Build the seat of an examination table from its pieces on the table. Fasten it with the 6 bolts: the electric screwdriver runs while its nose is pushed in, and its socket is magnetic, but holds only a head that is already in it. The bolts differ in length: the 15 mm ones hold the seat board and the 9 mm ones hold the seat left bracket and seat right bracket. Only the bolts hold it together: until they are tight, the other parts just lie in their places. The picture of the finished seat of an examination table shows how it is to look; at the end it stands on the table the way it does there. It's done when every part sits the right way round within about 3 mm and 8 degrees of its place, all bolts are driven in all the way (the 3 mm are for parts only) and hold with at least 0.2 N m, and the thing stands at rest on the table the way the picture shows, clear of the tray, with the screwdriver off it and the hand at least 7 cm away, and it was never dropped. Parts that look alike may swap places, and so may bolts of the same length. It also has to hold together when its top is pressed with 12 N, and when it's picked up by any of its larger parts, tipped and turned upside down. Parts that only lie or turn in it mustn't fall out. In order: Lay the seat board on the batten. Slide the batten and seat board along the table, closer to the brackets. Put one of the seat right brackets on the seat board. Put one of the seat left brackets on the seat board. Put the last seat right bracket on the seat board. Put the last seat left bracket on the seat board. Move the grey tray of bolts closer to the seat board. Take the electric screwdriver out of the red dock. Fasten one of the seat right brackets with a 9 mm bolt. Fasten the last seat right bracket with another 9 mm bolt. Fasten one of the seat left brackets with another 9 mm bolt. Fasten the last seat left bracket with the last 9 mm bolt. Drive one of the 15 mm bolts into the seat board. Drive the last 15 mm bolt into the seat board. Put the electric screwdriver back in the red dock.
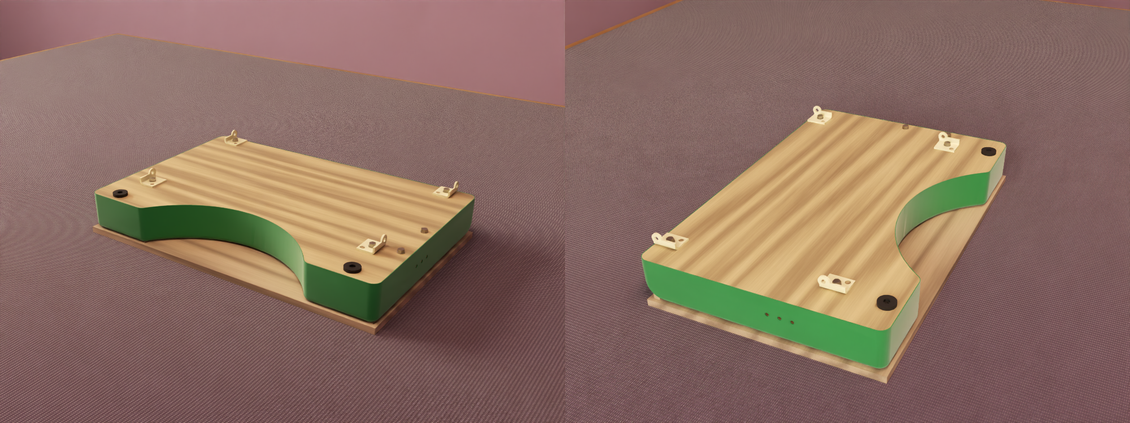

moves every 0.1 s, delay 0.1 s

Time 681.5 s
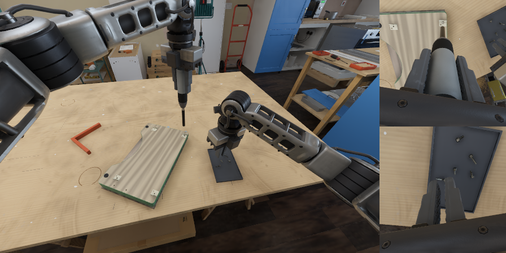C542 R528608332497600502587502549008e584569287 L493558359500600500584500445032e444516308 E504542

R507514499499501498500e504498499
R501508499
R500502500
hold
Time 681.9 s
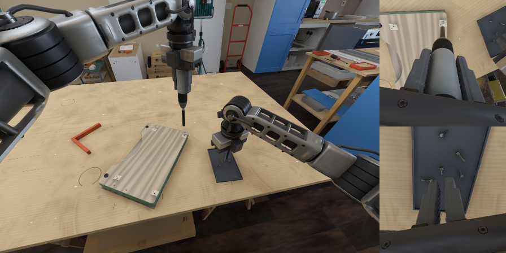C542 R531612332500600500588500547008e587567287 L493558359500600500584500445032e444516308 E504542

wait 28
R500501500
R501505500
R501509499500499500500
R501512499
R501512499500499500500
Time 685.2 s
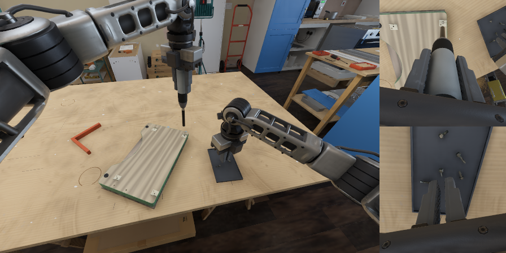C542 R531614332500600500588500547008e587568287 L493558359500600500584500445032e444516308 E504542

R500510499
R500507500
R500505500
R500504500
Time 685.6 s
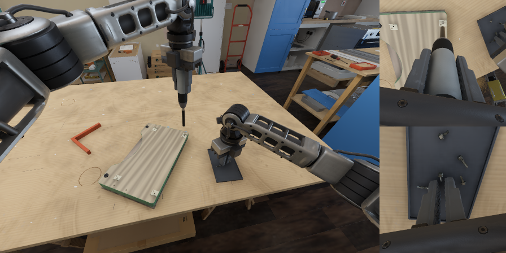C542 R531619332500600500588500548008e587569286 L493558359500600500584500445032e444516308 E504542

R500505500
R500505500
hold
R500502499500500500492
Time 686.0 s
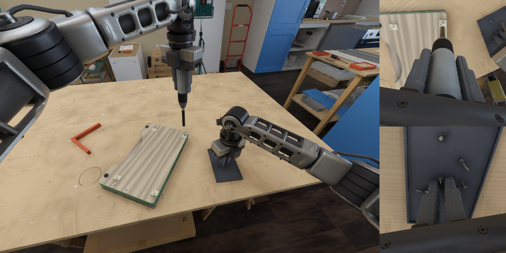C542 R532621332500600500588500548008e586570286 L493558359500600500584500445032e444516308 E504542

hold
hold
R501502500
hold
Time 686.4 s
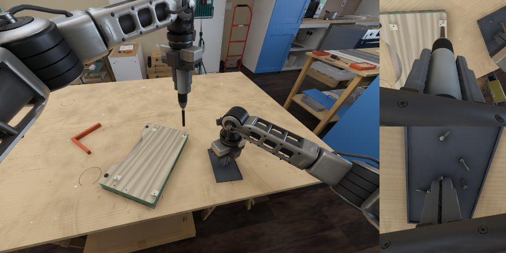C542 R531621332500600500588500548002e587570285 L493558359500600500584500445032e444516308 E504542

hold
R501501500
R501497500
R501492500
R500485500
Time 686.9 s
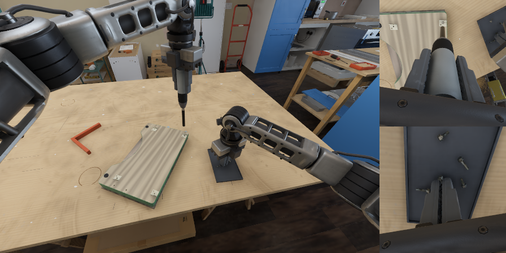C542 R532620332500600500588500548002e587570285 L493558359500600500584500445032e444516308 E504542

R500481500
R500481500
R500485499
R500492499
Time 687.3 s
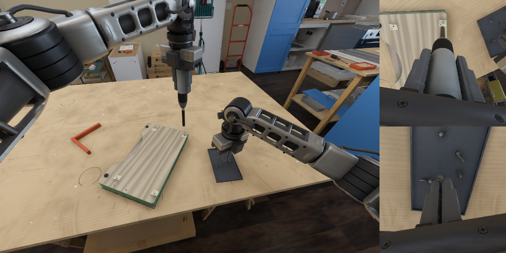C542 R532612332500600500588500548002e587567287 L493558359500600500584500445032e444516308 E504542

R500497500
hold
R500500500
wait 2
R499498500 L500496499
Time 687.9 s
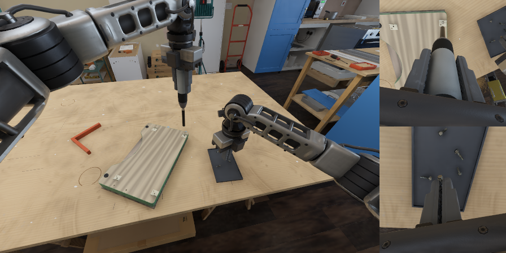C542 R532611332500600500588500548002e587566287 L493558359500600500584500445032e444516308 E504542

R498491500501499502500 L499489498
R493484500504497505500 L498483491
R484484501510494513500 L496484476
R476487501515491520500 L494488462
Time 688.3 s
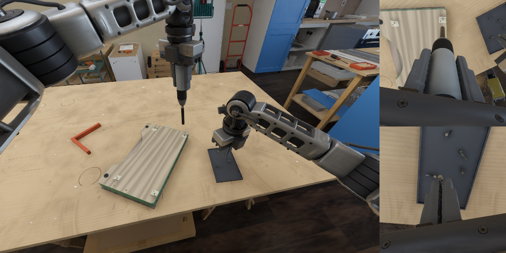C542 R529606332494600504586503551002e588565287 L492553356500600500584500446032e442515307 E504542

R473490501518490523500 L492490457
R473492501520490524500 L493491461e473491493
R473493501522490523500 L496494471e483487493
R473493501523490522500 L498496481
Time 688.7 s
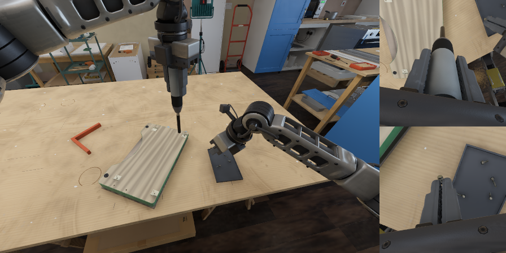C542 R518602332459587526574515566002e596570278 L490550340501600501584500445032e429512305 E504542

R473492500523491522500 L500498491
R474492500524492522500 L500499497
R475491500525494521500
R474490500525495520500
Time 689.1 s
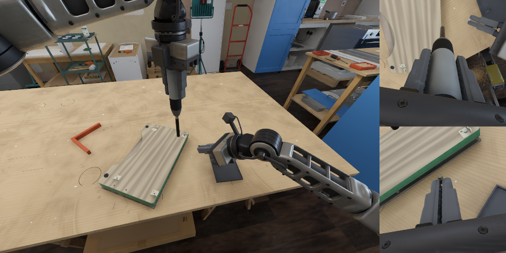C542 R506599332431557544560511579002e601578266 L489549336501600500584500446032e427510304 E504542

R471489503523496518500
R471490506518497514500
R477493508510499508500
R485496507504500503500
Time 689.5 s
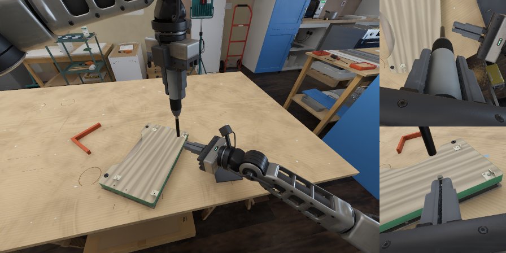C542 R494595333418524552554501584002e597586260 L489549336501600500584500445032e427510304 E504542

R492499504
hold
hold
hold
hold
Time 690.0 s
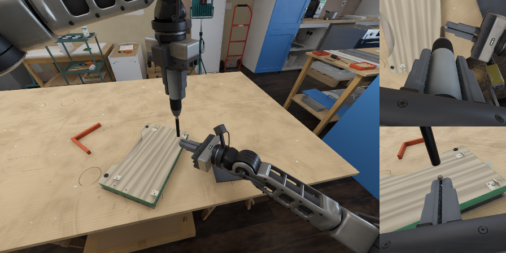C542 R491594335418522553554500584002e593588261 L489549336501600500584500445032e427510304 E504542

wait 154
L502501498
L504504496
L505505496
L504505498
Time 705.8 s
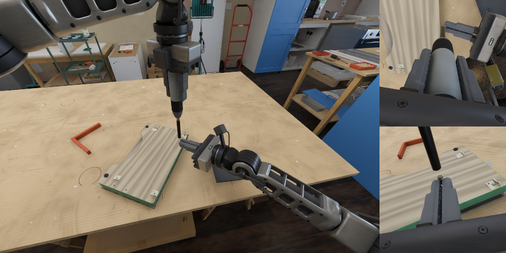C542 R491594335418522553554500584002e593588261 L491551335501600500584500446032e427510304 E504542

R500499500 L502504499
L501503500
L500502500
hold
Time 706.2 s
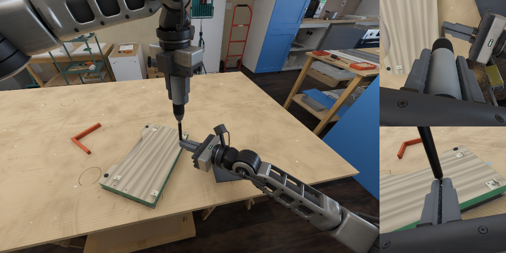C542 R492594335418522553554500584002e593588261 L491552335501600500584500445032e427511304 E504542

hold
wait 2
L500500500500502500500
L500500500500509500500
L500500500500516500500
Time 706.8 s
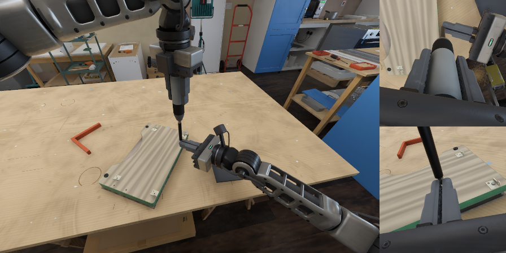C542 R491595335418522553554500584002e593588261 L491552335501600500582500443032e427511304 E504542

L501500500500519500500
L501500499500519500500
L500499499500519500500
L500499500500520500500
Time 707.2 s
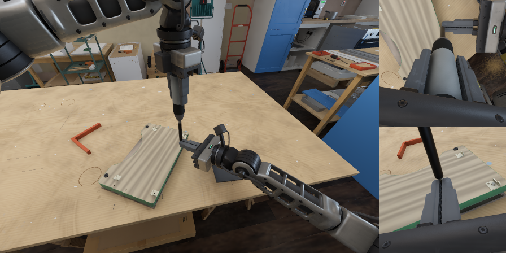C542 R491594335418522553554500584002e593588261 L492552335500600500563500423032e428512304 E504542

L500500500500520500500
L500500500500519500500
L500500499500519500500
L500500499500519500500
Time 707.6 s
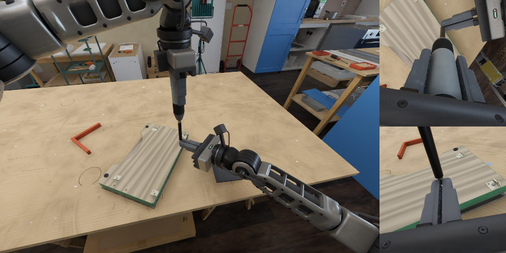C542 R491594335418522553554500584002e593588261 L491552335500600500538500408032e428513305 E504542

L501499499500519500500
L501499500500519500500
L500500500500520500500
L500500500500520500500
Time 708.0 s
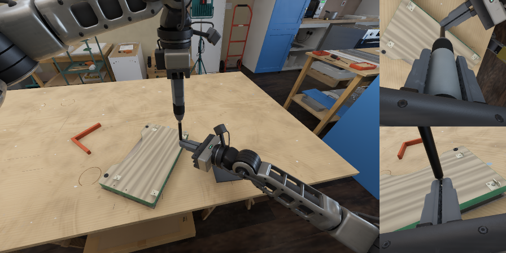C542 R491594335418522553554500584002e593588261 L492552335500600500510500400032e428514305 E504542

L500500499500519500500
L500500499500519500500
L500499499500519500500
L500500500500519500500
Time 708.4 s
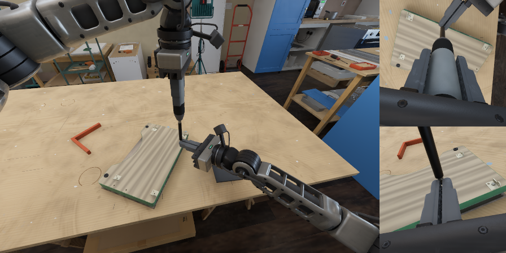C542 R491594335418522553554500584002e593588261 L492552335500600500480500402032e428515305 E504542

L500500500500519500500
L500500500500517500500
L500499499500507500500
L500499499500498500500
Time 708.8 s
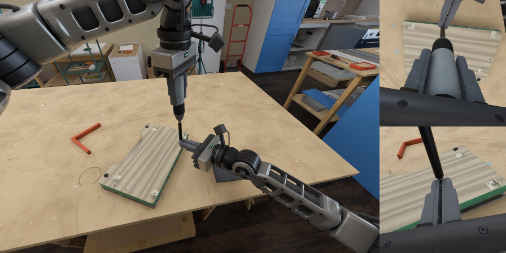C542 R491594335418522553554500584002e593588261 L492552335500600500456500410032e428515305 E504542

L500500500500494500500
L500500500500493500500
hold
hold
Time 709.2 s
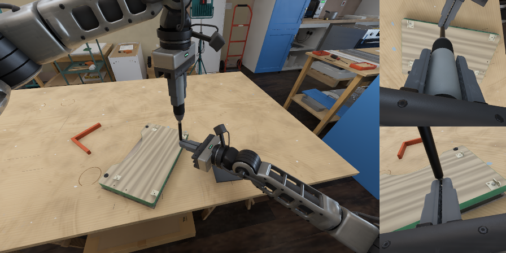C542 R491594335418522553554500584002e593588261 L492552335500600500464500407032e428515305 E504542

hold
hold
Le502510503
hold
hold
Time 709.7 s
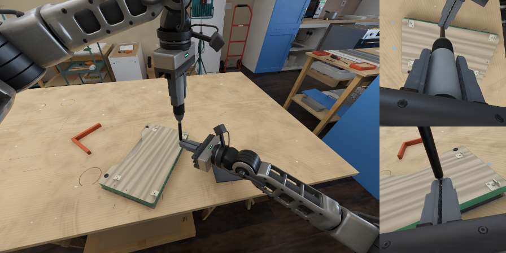C542 R491595335418522553554500584002e593588261 L492553335500600500464500407032e428517306 E504542

hold
L500500500
L500498500
L500496500e500494498
L500495499
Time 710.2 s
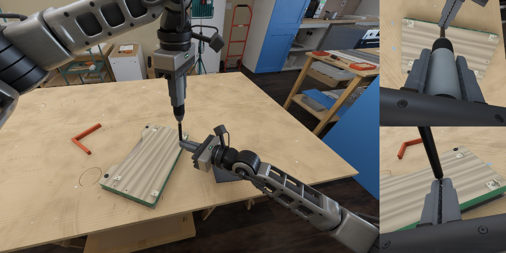C542 R491595335418522553554500584002e593588261 L492553335500600500464500407032e429518306 E504542

L500496500
hold
hold
hold
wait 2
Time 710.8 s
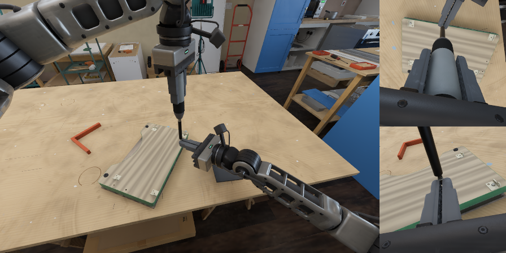C542 R491594335418522553554500584002e593588261 L492551335500600500464500407032e429516306 E504542

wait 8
L500500500e499496499
L501501500
L500501500e499493499
L500502500
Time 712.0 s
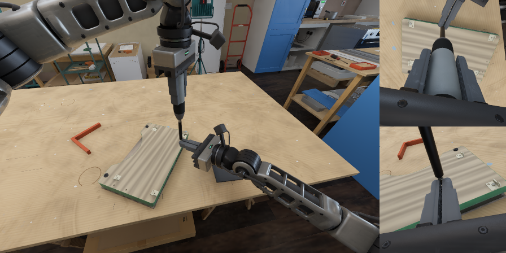C542 R491594335418522553554500584002e593588261 L492552335500600500464500407032e428515306 E504542

hold
hold
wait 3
L500499500500498500500
L500500500499491500500
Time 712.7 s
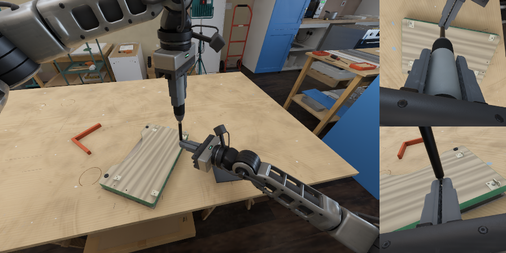C542 R491595335418522553554500584002e593588261 L492553335500600500464500407032e428515305 E504542

L500500500499484500500
L500500500500481500500
L500500500500480500500
L500500500500480500500
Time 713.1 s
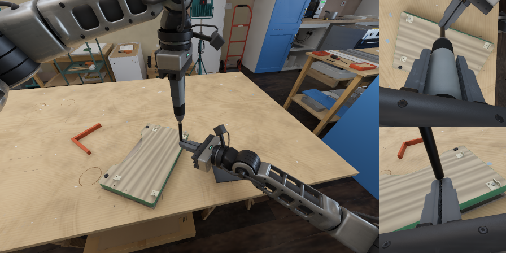C542 R491595335418522553554500584002e593588261 L492553335500600500483500401032e428514305 E504542

L500500500500481500500
L500500500500481500500
L500500500500481500500
L500500500500480500500
